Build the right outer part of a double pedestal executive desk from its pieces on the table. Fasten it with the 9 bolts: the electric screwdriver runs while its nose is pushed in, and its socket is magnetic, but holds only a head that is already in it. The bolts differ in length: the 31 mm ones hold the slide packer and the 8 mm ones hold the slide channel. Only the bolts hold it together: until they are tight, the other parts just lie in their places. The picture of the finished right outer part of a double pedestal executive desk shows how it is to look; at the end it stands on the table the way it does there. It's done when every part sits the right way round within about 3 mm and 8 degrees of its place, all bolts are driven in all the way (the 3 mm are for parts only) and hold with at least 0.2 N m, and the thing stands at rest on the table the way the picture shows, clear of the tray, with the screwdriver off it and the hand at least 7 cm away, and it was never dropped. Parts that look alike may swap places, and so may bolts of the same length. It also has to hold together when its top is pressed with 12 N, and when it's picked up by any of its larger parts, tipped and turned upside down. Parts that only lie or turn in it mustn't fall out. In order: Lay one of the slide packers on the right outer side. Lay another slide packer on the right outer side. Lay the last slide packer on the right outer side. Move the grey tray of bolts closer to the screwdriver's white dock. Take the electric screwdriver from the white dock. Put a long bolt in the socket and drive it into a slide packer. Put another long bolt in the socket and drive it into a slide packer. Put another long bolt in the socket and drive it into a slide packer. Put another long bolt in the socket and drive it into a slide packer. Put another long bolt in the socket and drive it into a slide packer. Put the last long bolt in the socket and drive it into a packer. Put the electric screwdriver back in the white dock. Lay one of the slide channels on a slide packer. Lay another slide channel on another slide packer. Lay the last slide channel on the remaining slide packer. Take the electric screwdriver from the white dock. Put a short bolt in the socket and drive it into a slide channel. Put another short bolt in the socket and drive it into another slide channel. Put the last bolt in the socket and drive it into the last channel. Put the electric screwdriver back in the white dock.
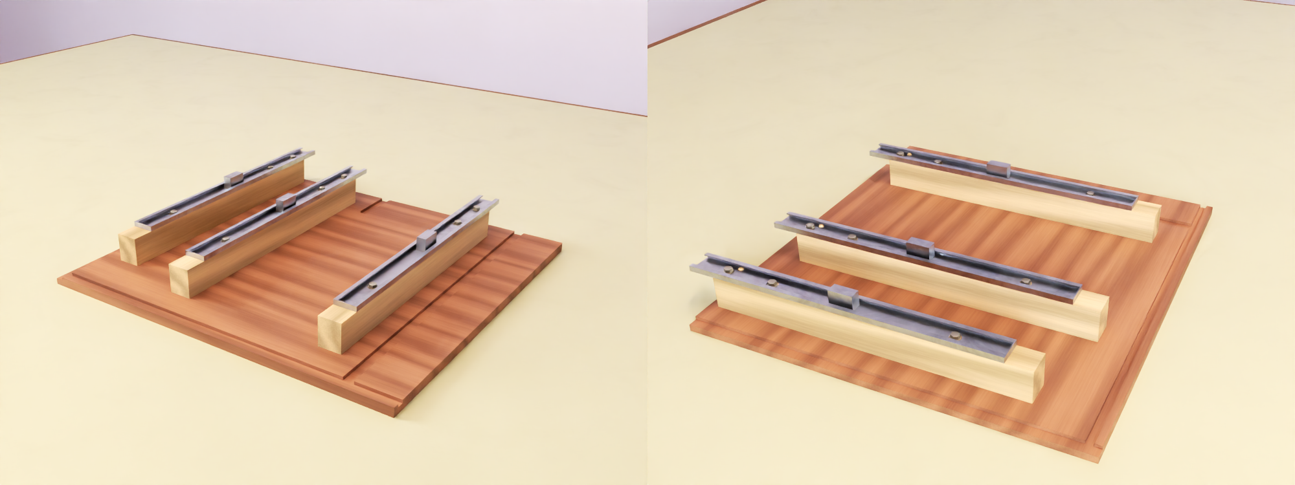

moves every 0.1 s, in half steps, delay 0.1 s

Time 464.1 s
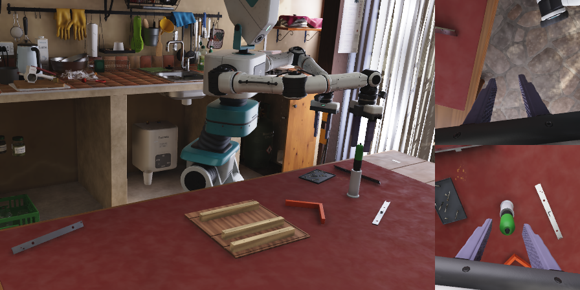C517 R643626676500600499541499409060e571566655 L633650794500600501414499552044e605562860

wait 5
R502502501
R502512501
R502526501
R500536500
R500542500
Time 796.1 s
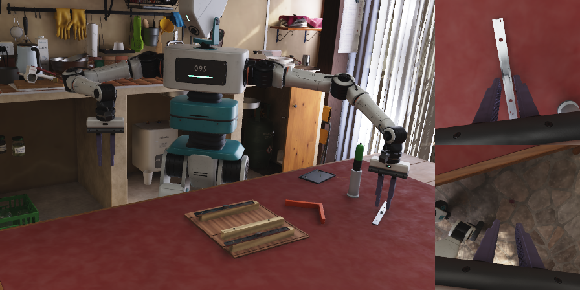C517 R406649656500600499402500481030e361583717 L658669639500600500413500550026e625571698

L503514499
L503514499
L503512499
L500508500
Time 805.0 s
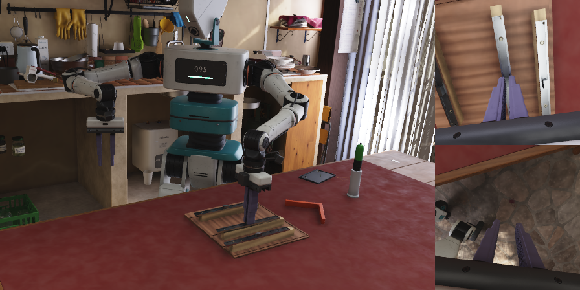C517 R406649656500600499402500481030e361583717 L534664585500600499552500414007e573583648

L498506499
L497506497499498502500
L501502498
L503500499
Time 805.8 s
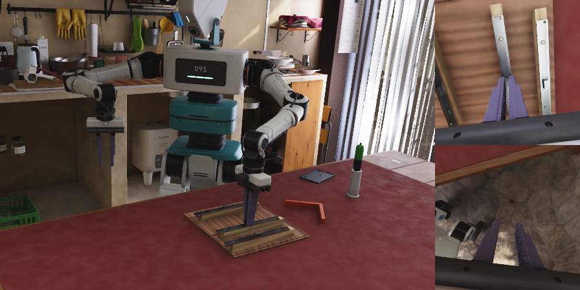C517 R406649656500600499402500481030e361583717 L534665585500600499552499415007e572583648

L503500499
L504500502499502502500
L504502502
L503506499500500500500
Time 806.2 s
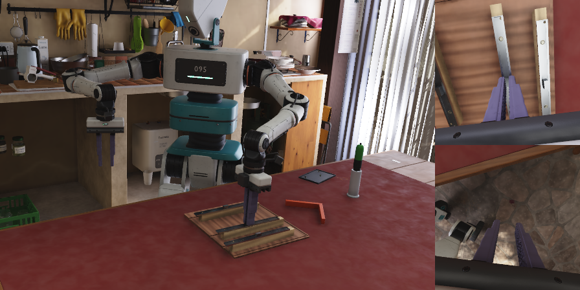C517 R406649656500600499402500481030e361583717 L534665585499600499552500415007e573584648

L503506499
L502502501
hold
hold
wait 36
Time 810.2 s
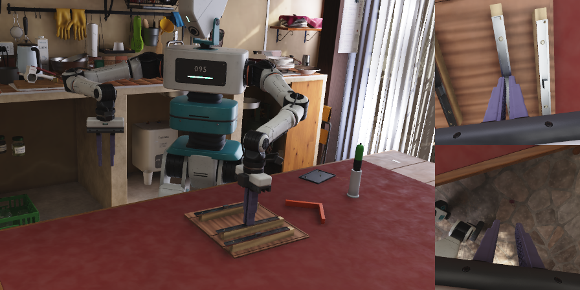C517 R406649656500600499402500481030e361583717 L534665585499600499552499415007e573584648

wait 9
L502502501500500500525
hold
hold
hold
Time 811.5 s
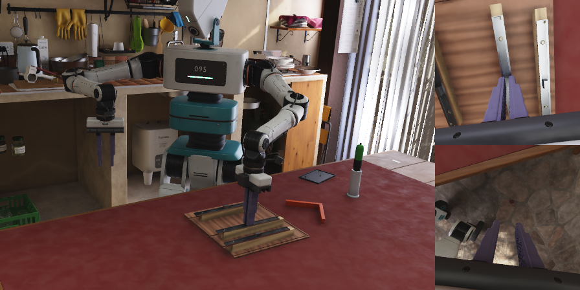C517 R406649656500600499402500481030e361583717 L534665585499600499552499415007e573584648

hold
hold
hold
L498492499
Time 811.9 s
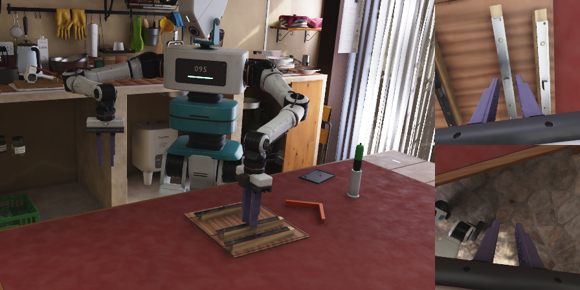C517 R406649656500600499402500481030e361583717 L534665585499600499552499415032e573584648

L500482500
L501472507500504500500
L503468521500510500500
L508468536500518500500
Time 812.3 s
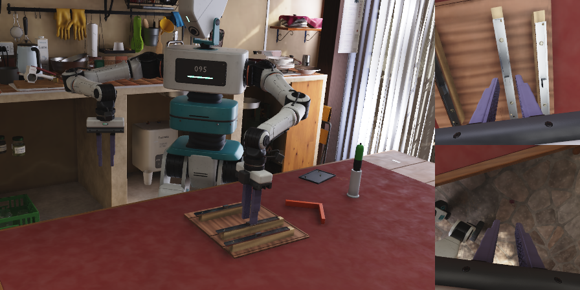C517 R406649656500600499402500481030e361583717 L534661586499600499550499414032e577581649

L510472551500526500500e552480517
L511478562500532500500
L513484572500534500500
L514486575503536499500
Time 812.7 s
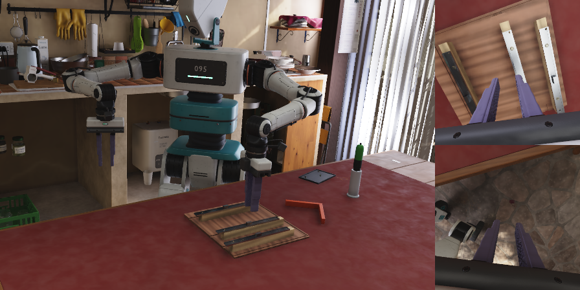C517 R406649656500600499402500481030e361583717 L536655598499600498531498405032e590578655

L517486574503536499500
L517488574502536501500
L516488575502536501500
L514488570503536499500
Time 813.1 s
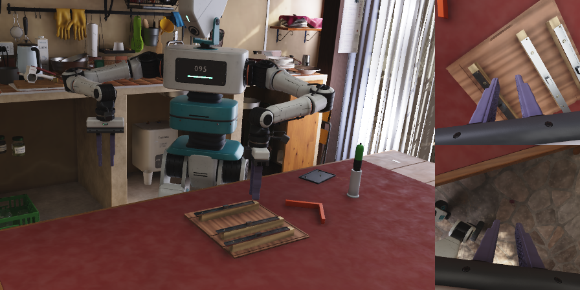C517 R406649656500600499402500481030e361583717 L540652614499600498504498400032e601576662

L514488566503534499500
L512490556503528499500
L511492544502522501500
L508496530502514501500
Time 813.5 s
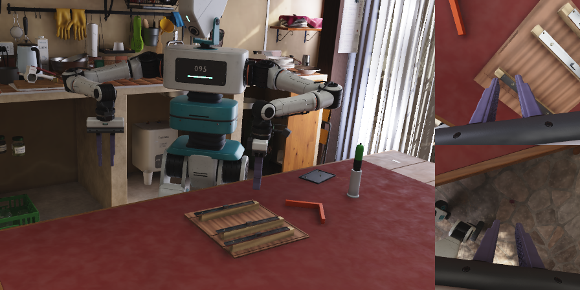C517 R406649656500600499402500481030e361583717 L543650628499600499481499402032e607575668

hold
hold
hold
hold
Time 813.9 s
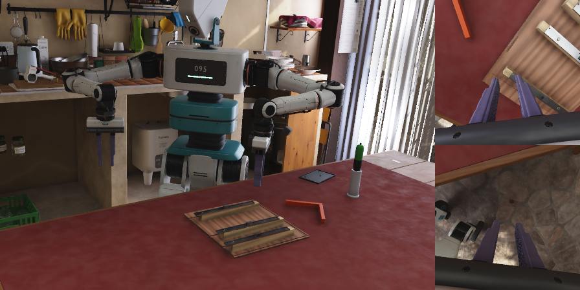C517 R406649656500600499402500481030e361583717 L543649630499600499477499403032e608575669

B500500501
R503500497500498500500 L504498502 B498500507
R511500490500496500500 L513500506500498500500 B496500516
R519498482500494500500 L524500511498494499500 B494500525
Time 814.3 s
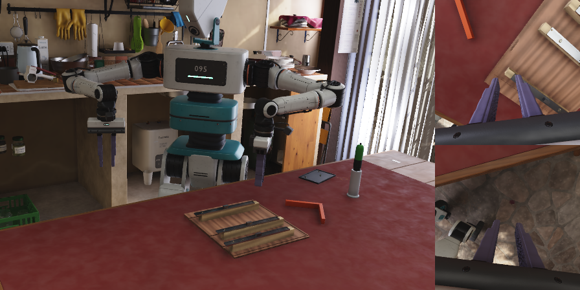C517 R410649654501600499403500477030e363583714 L547649633499600500480499402032e611574674

R522498479500494500500 L529500513500492500500 B493500534
R525500478500492500500 L530500516500492500500 B491500543
R527500479499492502500 L529500518500492500500 B489499550
R527500484499492502500 L527500519500492500500 B487499557
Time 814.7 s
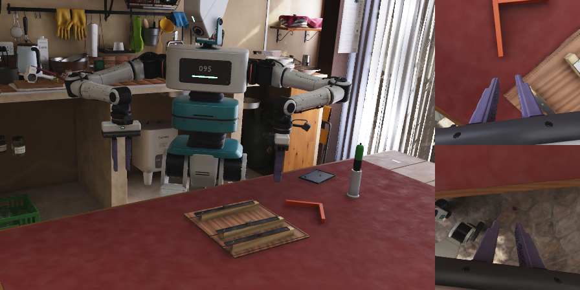C517 R428649644500600499408500460030e372585695 L567649648500600499498499400032e623574699

R525500487500494500500 L523500517500494500500 B486499563
R524500487500494500500 L521500516500494500500 B485499569
R522500490500494500500 L517500516500494500500 B484499573
R519500493500496500500 L513500515500496500500 B483499576
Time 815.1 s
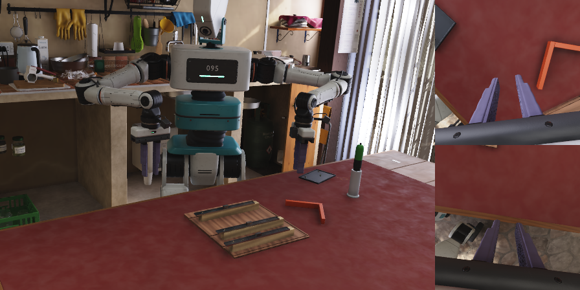C517 R457649637500600500422500438030e391586674 L590649677500600499524499403032e632573740

R515500496 L509500513500498500500 B482499578
R512500497498498499500 L507500510500498500500 B482499580
R507498499498498499500 L504500506 B483499580
B483498579
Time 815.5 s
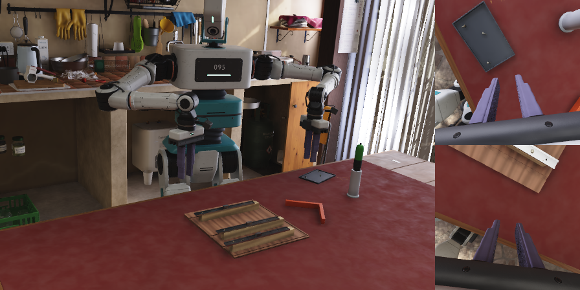C517 R488649639501600499441500420030e414586658 L606649713500600498548499412032e629572784

R498500499 B483498576
R494500499 L497498497 B484499573
R489500500500502500500 L498500490 B485499569
R486502498500504500500 L498500486502502501500e505496480 B486499564
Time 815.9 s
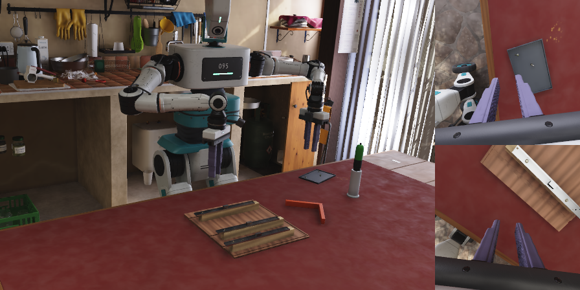C517 R511648647501600499460500408030e435586649 L610649745500600498567499425032e617572820

R482502496500504500500 L495500482502504501500 B487500557
R478500495500504500500 L495500478500506500500 B489500550
R476500496500506500500 L496502474500506500500 B490500543
R473500492501506498500 L498498471501506498500 B492499535
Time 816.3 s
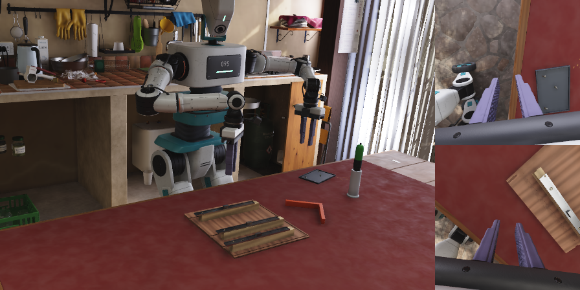C517 R522649655501600499471500404030e447585646 L609650764500600499575499434032e607572839

R469502490500506500500 L496498470501508498500 B494500526
R468500488500508500500 L496500465500508500500 B497500516
R468500488500508500500 L499500464500508500500 B499500508
R472500489500508500500 L498500471500506500500 B504500508
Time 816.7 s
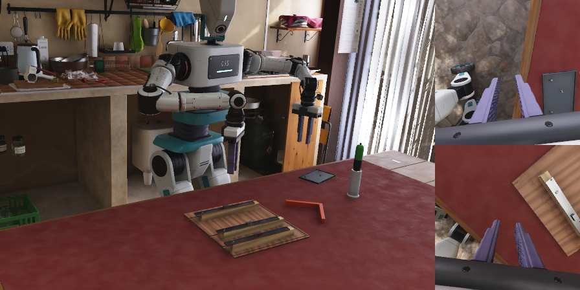C517 R521649656501600499471500404030e446583645 L608649765500600499575499434032e604574840

R488500497500504500500 L499500488 B514500520
R517500506502496501500 L503502517500496500500 B526501536
R543502513501490503500 L504504539499490502500 B536502551
R547502517499488502500 L501502547499488502500 B542502560
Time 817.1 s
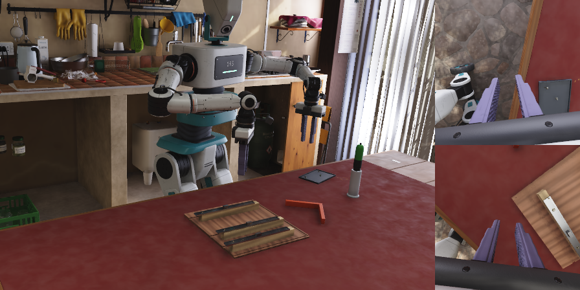C517 R543649655501600500483500401030e469584636 L616649773501600499583499444032e604573848

R539500516500490500500 L496500542500490500500 B545502566
R526500512500492500500 L494500528500494500500 B546503567
R514500508 L496502514 B543503563
R500500500498500499500 L500502500 B537502554
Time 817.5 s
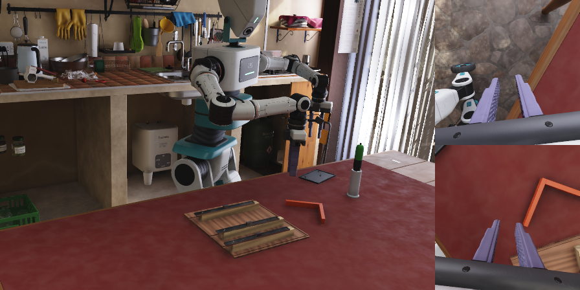C517 R588649661500600500509500400030e520585627 L628649795501600499594499466032e598572864

R483498490499506497500 L503500484502504501500 B529501542
R470498480501508498500 L510498469500508500500 B519501527
R462500472500510500500 L515498456500512500500
R459498468500512500500 L515498452501512498500e540500461
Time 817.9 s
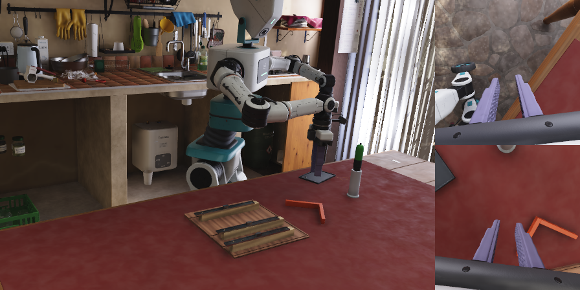C517 R599649662501600500512500401030e534584623 L635650796500600499595500469032e602574864

R462498472501512498500 L512496459501510498500
R478500481 L510498474
L505502489500502500500
R500500500
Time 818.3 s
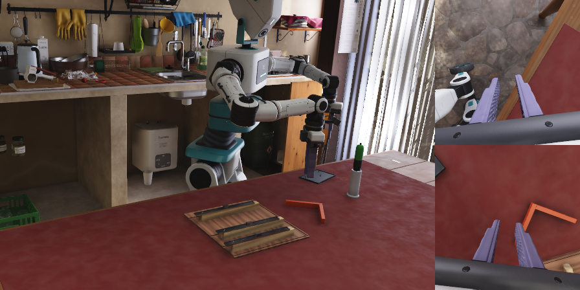C517 R593649657502600500507500400030e527583621 L637649790501600500593499465032e607574859

hold
R498500499
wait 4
R500500500500500500530
R508488501500498500500
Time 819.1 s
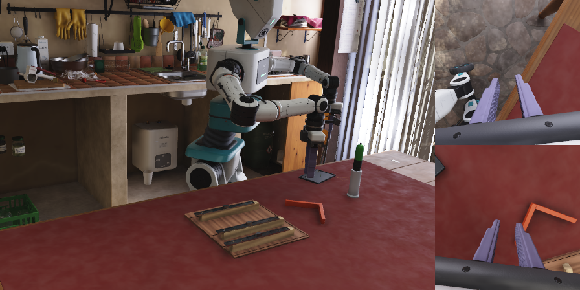C517 R593649657501600500507500400030e527583620 L637649790501600500593499464032e607574859

R521468507500496500500
R535450514500494500500
R545436518500490500500
R554430522500488500500
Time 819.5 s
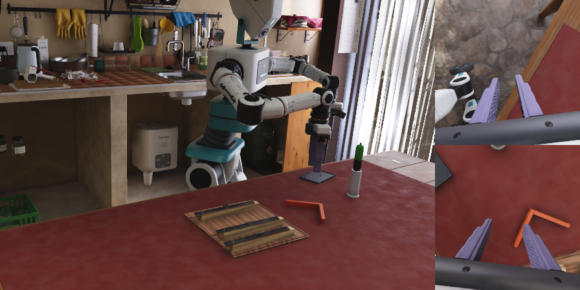C517 R600638660501600500512500401060e535581622 L637649790501600500593499464032e607574859

R564426524500488500500
R570428525500486500500e576460530
R573434529500484500500e573438533
R581444530498484499500e574438540
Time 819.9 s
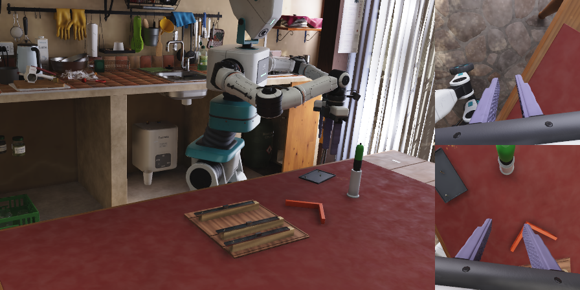C517 R615623666501600501522500403060e551572629 L637649790501600500593499464032e607573859

R587456531498484499500
R589470532500482500500
R586482533501482498500
R574504527499486497500
